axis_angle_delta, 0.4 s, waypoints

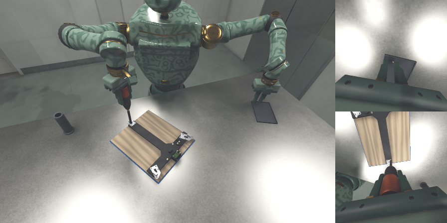R 585 -115 195, 0 -2 -100, 86 -50 1, 35. L 362 511 30, 0 0 -100, 2 100 0, 18. Base. Camera 1053 93 643, -68 -6 -73, -9 100 0

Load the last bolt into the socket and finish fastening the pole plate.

right position: -0.3 -0.1 -1.1; gripper: 2.6
left position: -0.2 0.1 -0.6; rotation: -0.05 0.06 -1.00 1.7; gripper: 1.8
base: 0.0 0.0 0.0
